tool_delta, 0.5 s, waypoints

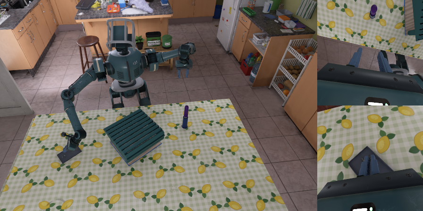R -690 1241 837, -71 70 -11, -17 -2 99, 6. L 159 879 1211, 0 100 0, -99 0 -12, 46. Base. Camera 1283, -1 70 72, 100 2 0

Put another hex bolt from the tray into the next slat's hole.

R482516392516493432494 L500500500 B500500500
